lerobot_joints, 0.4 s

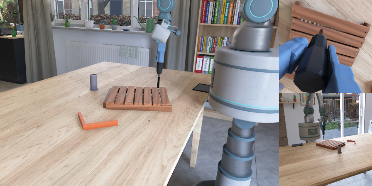R joints -11 26 135 2 17 -14, 410 72 207, 4 2 -100, -38 93 0, 29. Torso joints 285. Base. Camera 65 1122 405, 37 -87 -32, -92 -40 3
{"j1.pos": -10.5, "j2.pos": 26.3, "j3.pos": 134.7, "j4.pos": 1.9, "j5.pos": 16.6, "j6.pos": -14.2, "grip.pos": 32, "t1.pos": 284.9, "forward.pos": 0.0, "left.pos": 0.0, "turn_left.pos": 0.0}

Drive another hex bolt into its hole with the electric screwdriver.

{"j1.pos": -7.3, "j2.pos": 30.6, "j3.pos": 123.1, "j4.pos": 1.3, "j5.pos": 24.0, "j6.pos": -16.9, "grip.pos": 0, "t1.pos": 284.9, "forward.pos": 0.0, "left.pos": -0.1, "turn_left.pos": 0.0}
